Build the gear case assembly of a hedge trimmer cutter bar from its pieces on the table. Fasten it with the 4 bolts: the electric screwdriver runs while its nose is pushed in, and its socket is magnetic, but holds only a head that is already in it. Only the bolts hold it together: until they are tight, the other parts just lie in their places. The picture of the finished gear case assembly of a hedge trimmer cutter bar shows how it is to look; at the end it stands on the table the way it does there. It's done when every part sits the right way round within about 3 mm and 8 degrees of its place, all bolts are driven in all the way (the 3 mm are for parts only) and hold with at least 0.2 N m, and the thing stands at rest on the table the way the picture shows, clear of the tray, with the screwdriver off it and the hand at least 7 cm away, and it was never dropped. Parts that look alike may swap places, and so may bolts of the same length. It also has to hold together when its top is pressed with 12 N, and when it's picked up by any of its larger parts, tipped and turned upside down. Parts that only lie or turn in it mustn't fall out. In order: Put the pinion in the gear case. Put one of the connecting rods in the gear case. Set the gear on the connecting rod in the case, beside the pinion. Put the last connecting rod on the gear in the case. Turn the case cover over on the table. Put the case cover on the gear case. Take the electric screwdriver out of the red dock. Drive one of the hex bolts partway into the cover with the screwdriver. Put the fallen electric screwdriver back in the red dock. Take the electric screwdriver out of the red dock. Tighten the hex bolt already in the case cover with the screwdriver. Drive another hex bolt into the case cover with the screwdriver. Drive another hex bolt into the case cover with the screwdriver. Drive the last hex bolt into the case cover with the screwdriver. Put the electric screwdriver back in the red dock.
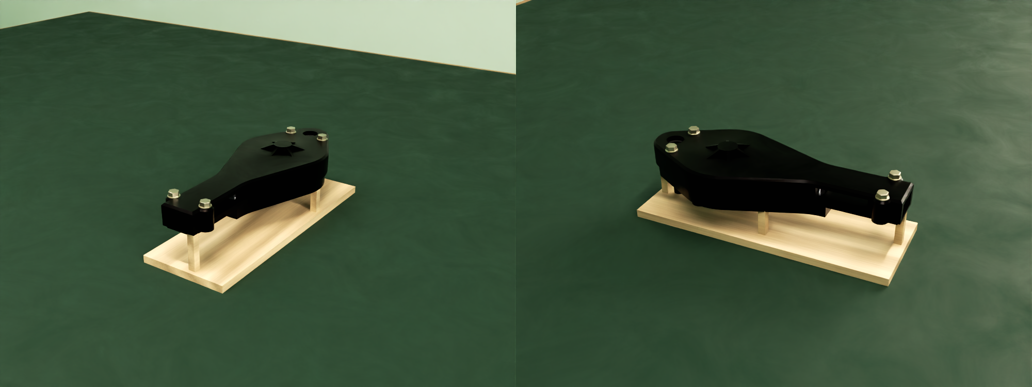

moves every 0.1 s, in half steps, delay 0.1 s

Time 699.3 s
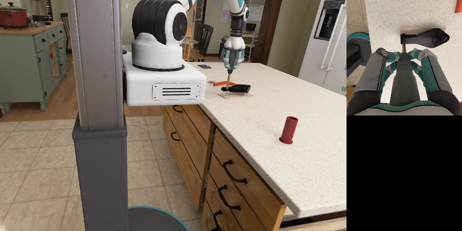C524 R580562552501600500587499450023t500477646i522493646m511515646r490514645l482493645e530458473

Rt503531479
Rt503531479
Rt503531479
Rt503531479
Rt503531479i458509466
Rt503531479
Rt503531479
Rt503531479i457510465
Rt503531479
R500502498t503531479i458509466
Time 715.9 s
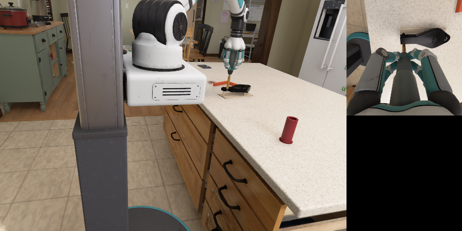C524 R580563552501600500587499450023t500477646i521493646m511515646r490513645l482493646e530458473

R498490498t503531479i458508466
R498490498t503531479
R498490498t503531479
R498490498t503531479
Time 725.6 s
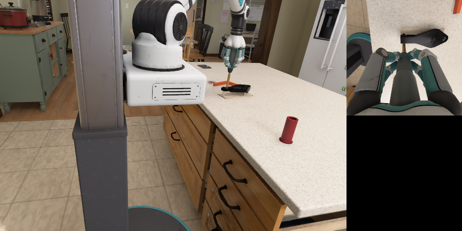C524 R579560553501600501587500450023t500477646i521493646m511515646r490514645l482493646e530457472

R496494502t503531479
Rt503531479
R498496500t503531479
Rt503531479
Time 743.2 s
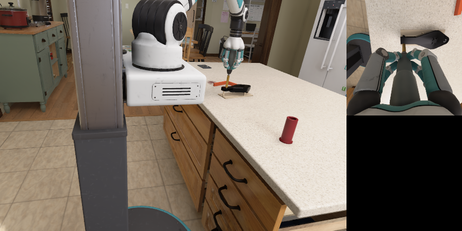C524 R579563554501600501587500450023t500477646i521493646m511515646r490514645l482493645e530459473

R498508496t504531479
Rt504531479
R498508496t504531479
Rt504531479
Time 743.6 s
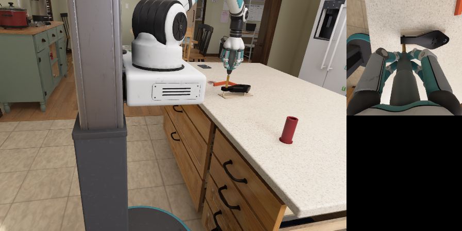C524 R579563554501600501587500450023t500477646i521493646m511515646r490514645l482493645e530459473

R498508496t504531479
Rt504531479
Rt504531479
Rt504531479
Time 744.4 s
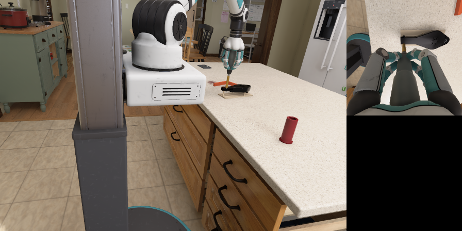C524 R579563554501600501587500450023t500477646i521493646m511515646r490514645l482493645e530459473

Rt504531479
Rt504531479
Rt504531479
Rt504531479
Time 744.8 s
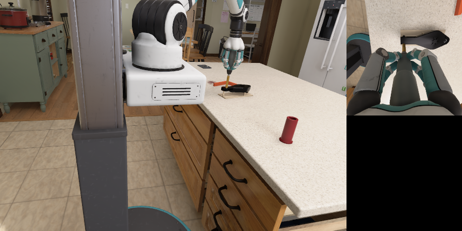C524 R579563554501600501587500450023t500477646i521493646m511515646r490514645l482493645e530459473

Rt504531479
Rt504531479
Rt504531479
Rt504531479
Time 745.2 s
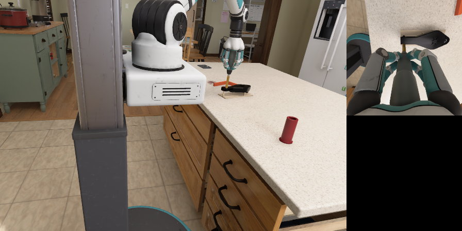C524 R579563554501600501587500450023t500477646i521493646m511515646r490514645l482493645e530459473

Rt504531479
Rt504531479
Rt504531479
Rt504531479
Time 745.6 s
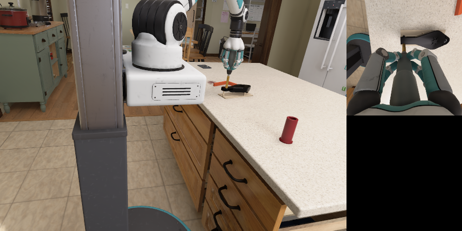C524 R579563554501600501587500450023t500477646i521493646m511515646r490514645l482493645e530459473

Rt504531479
Rt504531479
Rt504531479
Rt504531479
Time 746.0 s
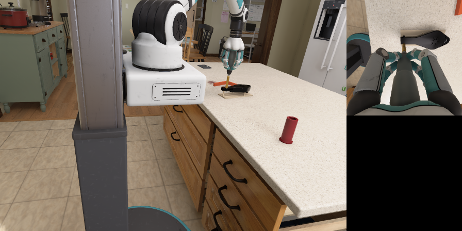C524 R579563554501600501587500450023t500477646i521493646m511515646r490514645l482493645e530459473

Rt504531479
Rt504531479
Rt504531479
Rt504531479
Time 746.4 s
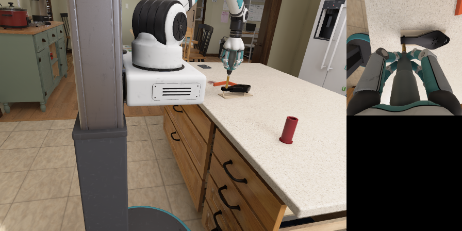C524 R579563554501600501587500450023t500477646i521491646m513514646r492514645l482495645e530459473

Rt504531478r518473475l538507468
Rt504531479i459523460m470472467r509469476l539495469
Rt504531479i459524460m469472467r509468476l539493469
Rt504531479i460525461m469473467r508467476l539492469
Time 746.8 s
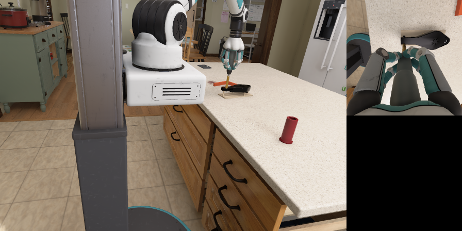C524 R579563554501600501587500451024t500477646i518485646m518510645r497517644l483500644e530459473

Rt504531479i463524466m469472467r508467475l540492468
R498504496498500500500t504531479i464525467m469472467l541491468
Rt504531479i464526467m468473467r508466475l541490467
Rt504531478i464527466r507466474l541488466
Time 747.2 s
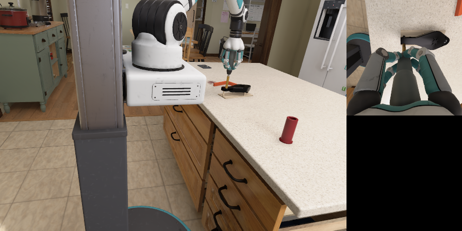C524 R579563554501600501587500451024t500477646i519486646m516511646r495516645l482498645e530459473

Rt504530480i466527468m469474469r507467476l540488468
R498510494t504527483i469524473m474475474r508471480l538491472
R498514494t503526485i471518477m483474478r512475482l537499475
R498516492t503524486i471502480m496471482r522484484l523519483
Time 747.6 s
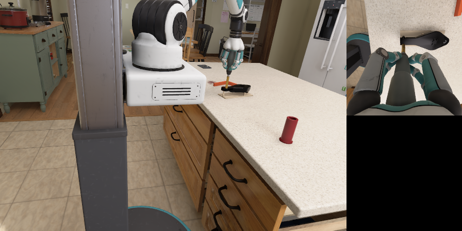C524 R579564554501600502587500451025t500477646i513511639m499517644r479507645l490477642e530459474

R496516492t502524486i480488491m498471482r524486484l515531487
R496518492t502523487i481485493m499471483r525487485l515531487
R498522492t502522487i481483492m499472484r525488485l515530486
Rt500521489i481492490m493475483r525484482l519526485
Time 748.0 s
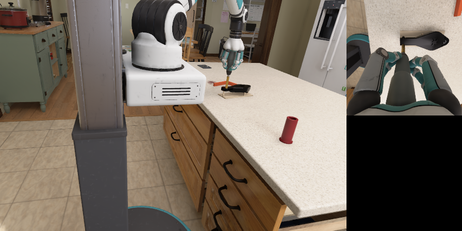C524 R579564554501600502587500451025t500477646i514509640m502517645r481509645l488479643e530460474

Ri481492490
Rl518526485
Rr523484483
Rt500520489l518526486
Ri481492491m493475484
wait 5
R498520492
hold
R498522494
hold
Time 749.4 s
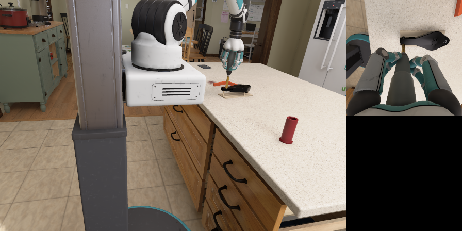C524 R579564554501600501587500451025t500477646i515510640m502517645r482509645l488479643e530460474

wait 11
R498520492
hold
R498522492
hold
hold
hold
hold
hold
hold
hold
hold
R498524494t500517491i484493492m493479486r520485486l516522488
Rt500507497i494498497m497491495r509494495l508507496
Rt500499500i500500501m501500500r501500500l500500501
Ri501500500r500501500l499500500
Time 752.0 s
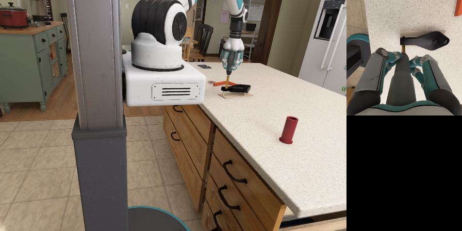C524 R579564554501600501587500451028t500475647i516511640m502519645r480510646l487478644e530460474

R498524492t500499500m501500500
Ri501498500m501500500r500501500l499501500
Rt500498500i502498501m502501500r499502500l498501500
Rt500494499i508494502m507505500r498508500l493501500
R498524494498500500500t500489499i515485504m514512500r497515500l488505501
Rt500489500i518483505m515510501r498515501l484505502
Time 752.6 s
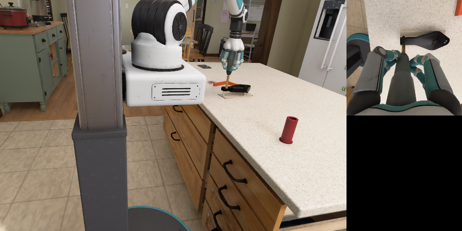C524 R579564554501600501587499451039t500469646i522505642m508523645r479517645l481479644e530460474

Rt500495500i511486504m512506501r500511501l487506502
Rt500500501i505492503m507501501l491506502
R498522494l495505501
R498516494i500498501
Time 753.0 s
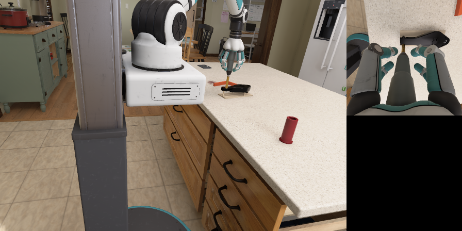C524 R579564554501600501587499451054t500464647i534491646m520528646r479527646l468487646e530460474

R498506494r500501500l499502500
R498496494498500502500
R498488498
R496490498498500500500
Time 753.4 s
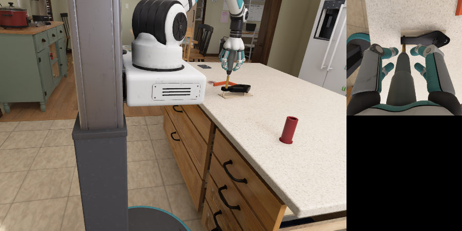C524 R579563554500600500587500451054t500465647i533490647m520528646r479528646l467489646e530460474

hold
hold
hold
hold
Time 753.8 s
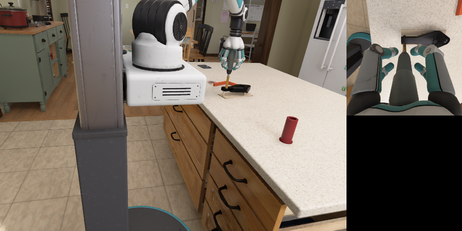C524 R579562554500600499587499451054t500465647i533490647m520528646r479528646l467489646e530460474

hold
hold
Rt500501500i499500500
Rt500505500i496501500m498497500r502498500l503501500
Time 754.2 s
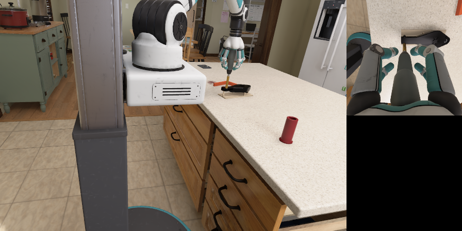C524 R579562554500600499587499451054t500465647i533490647m520528646r479528646l467489646e530459474

Rt500506500i495501500r503497500l504501500
Rt500506500i495501500m498496500r503497500
Rt500506500i495501500m498496500r503496500l504502500
Rt500506500i495502500m498496500r503496500l504502500
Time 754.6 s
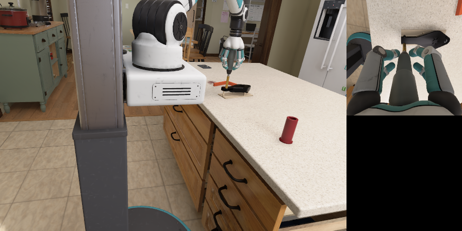C524 R579562554500600499587499451044t500472647i528491647m518525646r482525646l471490646e530460474

Rt500506500i495502500m497497500l504502500
Rt500506500i495502500m497497500r503496500l504501500
Rt500506499i494502499m497497500r503496500l504501500
Rt500506499i494502499m497496500r503496500l504501500
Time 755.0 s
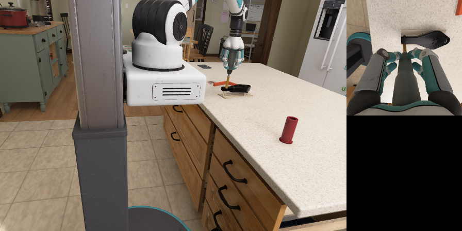C524 R579562554500600499587499451032t500479647i523493647m515521646r485521647l475492646e530460474

Rt500506500i494501500r503496500l504501500
Rt500500499i500499500m501500500r500500499l504501500
Rt500499499i500500499r500500499l504501500
Rl505501500
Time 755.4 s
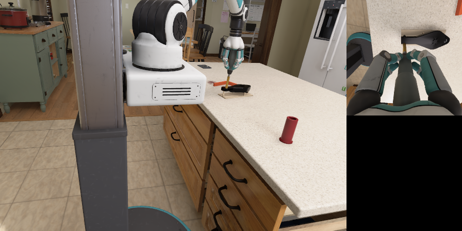C524 R579562554500600499587499451031t500480647i522493647m515521647r485520647l479493647e530460474

Rl505502500
Rt500507497i489503495m494491495r506492496l509503495
Rt500519489i473508483m483477484r516478484l524508483
Rt500528481i461512469m475467470r523468471l536512468
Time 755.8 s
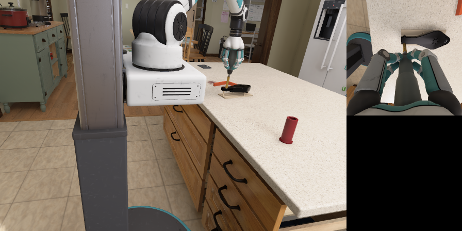C524 R579563554500600499587499451028t500482645i520493646m515520646r487518646l483494646e530460474

R500496498t500529478i460513465m475465466r524467467l538513465
R500496498500496500500t500528479m475466467r524468468l537513466
R500494498500492500500i461513466r525469469l536514467
R496494496502492498500t500527480i461513467
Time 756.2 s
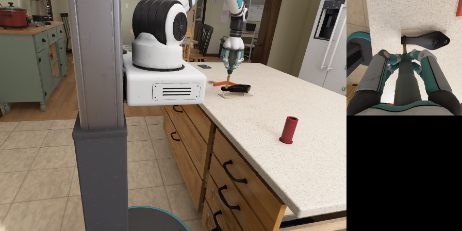C524 R579563554500600499588500453026t500483645i519494645m513520646r486517645l484494645e530460474

R490494493504496494500
R483494489505498488500
R475496485509500481500m477465467
R471498482511500477500
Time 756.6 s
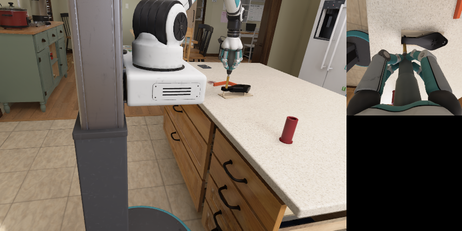C524 R576563553509600504589494455026t500483644i519494645m513520646r486517645l484494645e526453471

R469498480513500473500r526470469
R469500478513500473500l535515468
R469502478513500473500i461513466
R469504480513500475500
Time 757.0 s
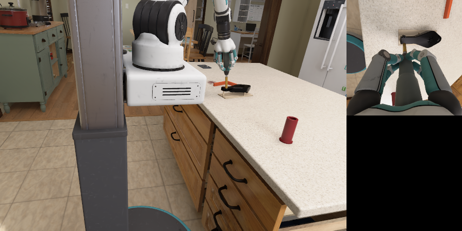C524 R571564549528595513587481454026t500483644i519493645m515519646r488518645l484495645e518444466

R469504484511500477500i461514466l535513469
R477498487509500483500t500527481i461515466m474466467r524468469l535512469
R488486493504500492500l535511469
R492472494i462516466m473467467r523468469
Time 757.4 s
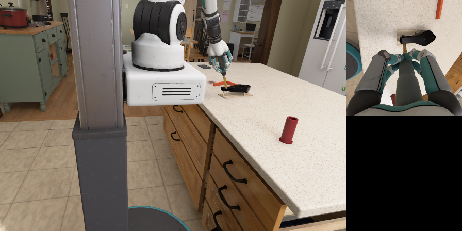C524 R566564547539590520584474453026t500483644i519492645m516518646r488518645l484496645e513441463

R486462493
R481460491i462516466
R483466491m475465466l535513469
R490476493r526470468
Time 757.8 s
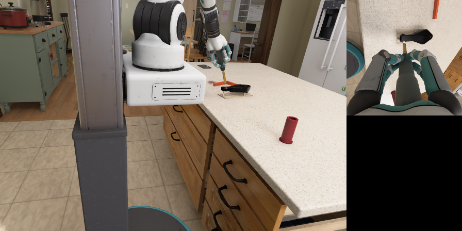C524 R563557546539590519584474453025t500484644i519494645m513520646r486517645l484494645e510437459

Rl535514469
hold
Rt500526481l534514469
R498496498
hold
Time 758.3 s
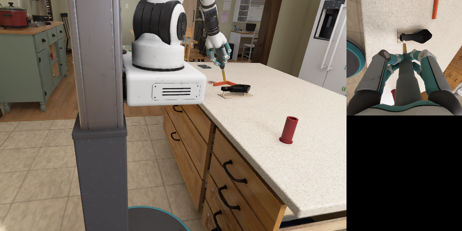C524 R563556546539590519584474453025t500484644i519494645m514520646r486517645l484494645e510437458

Rr527470468
hold
Rl534514470
hold
hold
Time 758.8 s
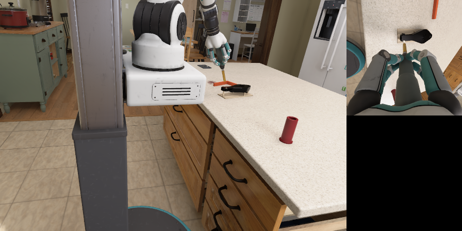C524 R563556546539590519584474453026t500484644i519494645m514520646r487517645l484494645e510437458

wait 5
Rt500526482
Rl534514471
Ri461516466
hold
hold
Ri461516465r527470467l533514471
hold
hold
Rm475465465
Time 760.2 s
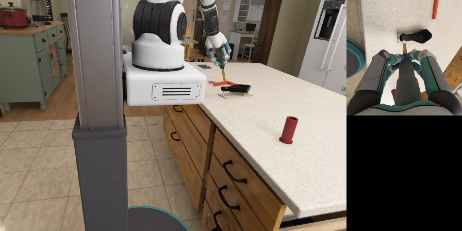C524 R563556546539590519584474453026t500484644i519494645m514519646r487517645l484495645e510437458

hold
hold
Rr527469467
Rl533513472
Rt499525482
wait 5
Ri462517465
hold
hold
Rt499525483l532513473
Rr528469466
hold
Rt499525483
Rt499525483
Rt499525483
Rt499525483
Rt499525483
Rt499525483
Rt499525483
Rt499525483m475465464l532513474
hold
Ri462518464
Rt499524483
Rt499524483
Rt499524483
Rt499524483r528469465
Rt499524483
Rt499524483
Rt499524483
Rt499524483
Rt499524483
Rt499524484l531513475
Rt499524484
Rt499524484
Rt499524484
Rt499524484
Rt499524484
Rm474464463
Rt499524484r529469465
Rt499524484
Rt499524484
Rt499524484l531513476
Rt499524484
Rt499524484
Rt499524484r529470465
Rt499524484
Rt499524484
Rt499524484
Rt499524484
Rt499524484i462519464
Rt499523484l530513476
Rt499523484
Rt499523484
Rt499523484
Rt499523484
Rt499523484
Rt499523484
Rt499523484
Rt499523484
Rt499523484
Rt499523484
Rt499523484
Rt499523484m474464462
Rt499523484
Rt499523484i462519463l530513477
Rt499523484
Rt499523484
Rt499523484
Rt499523484
Rt499523485
Rt499523485
Rt499523485l529513477
Rt499523485
R506496496498498500500t499523485
R516494493496492500500t499523485
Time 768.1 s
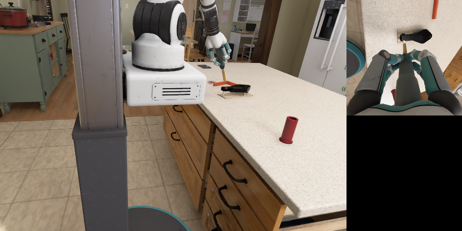C524 R563556546539590519584474453026t500484645i519494645m514520646r487517645l484495645e510437458

R538494492490482503500t499523485
R564496490484470505500t499523485l529513478
R581498486480462505500t499523485
R587496483480458507500t499523485
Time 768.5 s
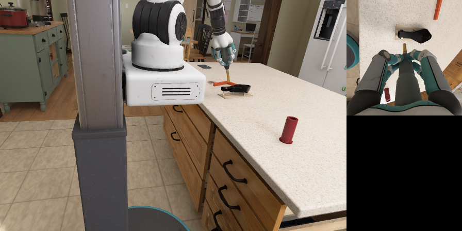C524 R574556544534593517591472470026t500484645i519494645m514520646r487517645l484495645e517439459

R589494479480454507500t499523485
R595494477480452507500t499523485
R601494474480450507500t499522485
R603494474480448509500t499522485
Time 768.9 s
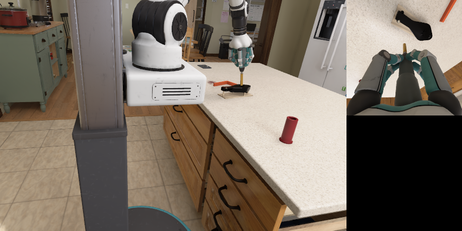C524 R594556540523597512597476507026t500484645i519494645m514520646r487517645l484495645e529446460

R601494474483446511500t499522485
R601494476485446511500t499522485
R599494477487448511500t499522485
R591496479489452511500t499522485
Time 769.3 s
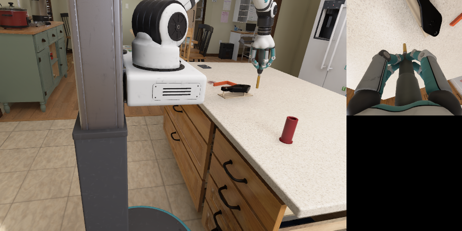C524 R616556535511599506587488547026t500484645i519494645m514519646r487517645l484495645e544460463

R575496482492460508500t499522485i462520463r530470465
R551496487496472506500t499522485
R530494492498484502500t499522485
R512496497t499522486r529471466
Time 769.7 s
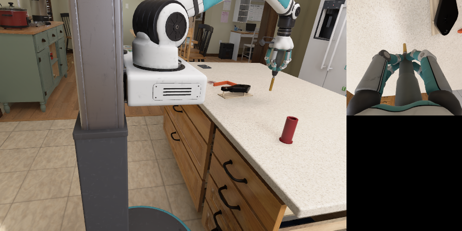C524 R631556532502600502572497569026t500484645i519494645m514520646r487517645l484495645e554474464

R502496498500498498500t499522486l528513479
Rt499522485m474464461r530471465
Rt499522485
Rt499522485
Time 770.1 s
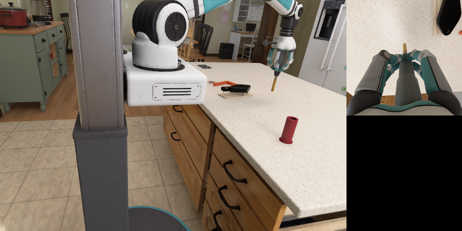C524 R632556532503600502571496570026t500484645i519494645m514520646r487518645l484495645e554475465

Rt499522485r529471466
Rt499522486 B500502500
Rt499522486 B500505500
Rt499522486r530471465 B500510500
Rt499522485 B500514500
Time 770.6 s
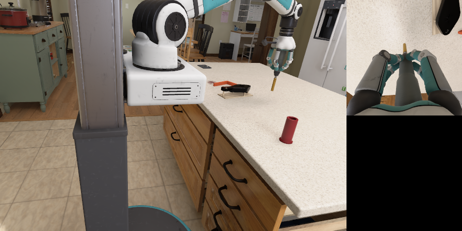C524 R632556534503600502571496570026t500484645i519494645m514520646r487518645l484495645e553475467

Rt499522486r530471466 B500519500
Rt499522486 B500523500
Rt499522486 B500527499
Rt499522486 B500531499
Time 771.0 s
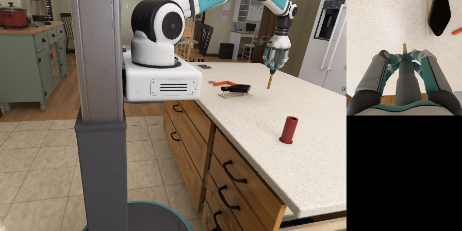C524 R629556543503600502571496570026t500484645i519494645m514520646r487518645l484495645e551475476

R498494496t499522486 B500535500
R498494498500500502500t499522486 B500539500
Rt499522486l527512480 B500543499
Rt499522486 B500546499
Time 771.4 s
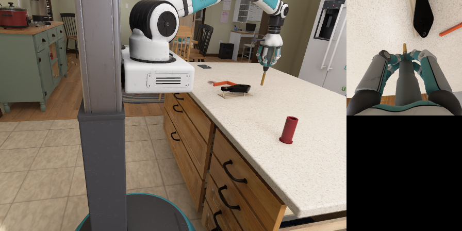C524 R625556559502600502571497570026t500484645i519494645m514520646r487518645l484495645e547476492

Rt499522486 B500549500
Rt499522486 B500552500
Rt499522486 B500555499
Rt499521486 B500557499
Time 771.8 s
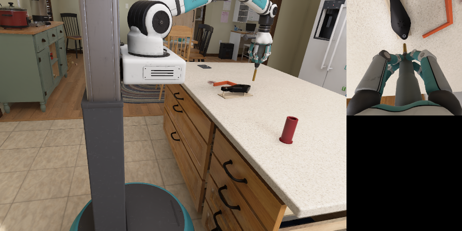C524 R620556581502600502572497570026t500484645i519494645m514520646r487518645l484495645e542476514

Rt499521486 B500559499
Rt499521485 B500562499
Rt499521485 B500564500
Rt499521486 B500565500
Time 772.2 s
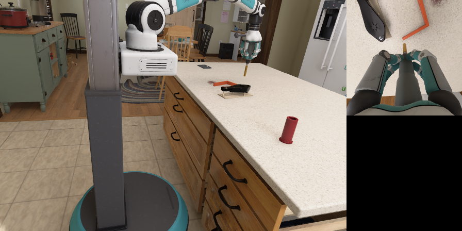C524 R614556607502600502572497570026t500484645i519494645m514520646r487518645l484495645e535476540

Rt499521486 B500566499
Rt499521486 B500567499
Rt499521486 B500568499
Rt499521486r530471465 B500569499
